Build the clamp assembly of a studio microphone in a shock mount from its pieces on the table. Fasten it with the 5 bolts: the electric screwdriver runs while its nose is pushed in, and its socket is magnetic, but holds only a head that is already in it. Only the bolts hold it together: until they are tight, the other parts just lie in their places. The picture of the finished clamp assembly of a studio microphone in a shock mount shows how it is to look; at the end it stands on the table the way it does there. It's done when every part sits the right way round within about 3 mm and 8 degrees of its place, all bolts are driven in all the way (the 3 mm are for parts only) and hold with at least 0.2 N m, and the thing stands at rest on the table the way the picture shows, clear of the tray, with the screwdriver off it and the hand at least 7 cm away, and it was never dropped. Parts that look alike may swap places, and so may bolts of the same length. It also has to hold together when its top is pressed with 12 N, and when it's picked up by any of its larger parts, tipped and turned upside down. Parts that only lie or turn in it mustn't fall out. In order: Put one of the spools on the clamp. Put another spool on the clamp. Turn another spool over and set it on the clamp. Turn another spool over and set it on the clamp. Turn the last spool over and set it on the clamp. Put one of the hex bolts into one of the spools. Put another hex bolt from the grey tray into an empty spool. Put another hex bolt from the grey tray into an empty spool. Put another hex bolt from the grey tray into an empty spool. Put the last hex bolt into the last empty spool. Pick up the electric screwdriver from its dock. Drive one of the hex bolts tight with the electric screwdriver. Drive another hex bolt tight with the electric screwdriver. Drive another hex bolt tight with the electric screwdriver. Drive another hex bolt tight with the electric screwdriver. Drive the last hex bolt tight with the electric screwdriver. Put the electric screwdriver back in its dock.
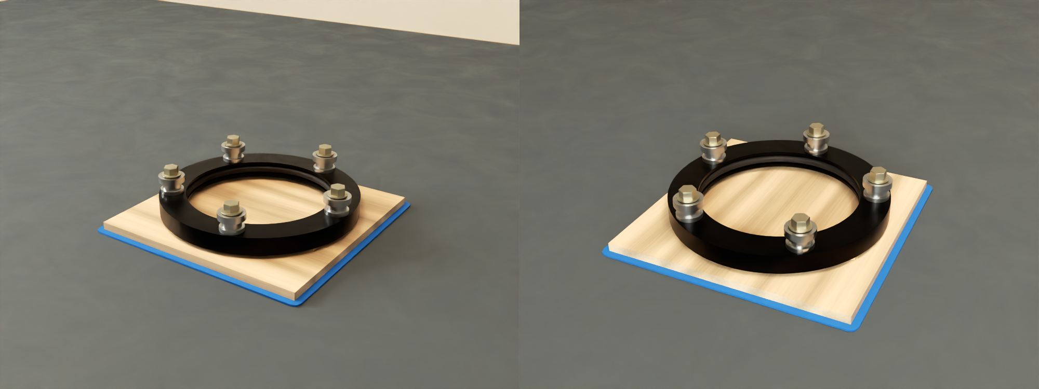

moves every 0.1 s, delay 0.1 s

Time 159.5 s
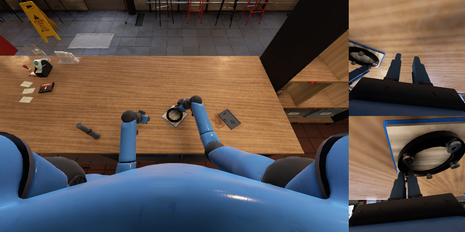C562 R506705374449581530450501413011e550646279 L455696347516589543406500535029e449652243 E500562

hold
hold
hold
R501494499
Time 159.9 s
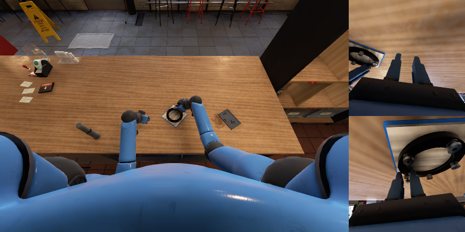C562 R506705374449581530450501413019e550645279 L455696347516589543406500535029e449652243 E500562

R503488498
R513483496500500501500
R527482493
R539485490501500502500
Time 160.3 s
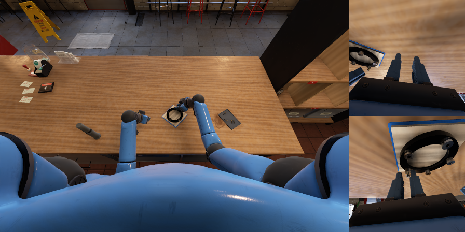C562 R512698372449580530450501414019e553647275 L455696347516589543406500535029e449652243 E500562

R547492488501500502503
R551497488501500502500
R552499489501501502500
R552500488501501502500
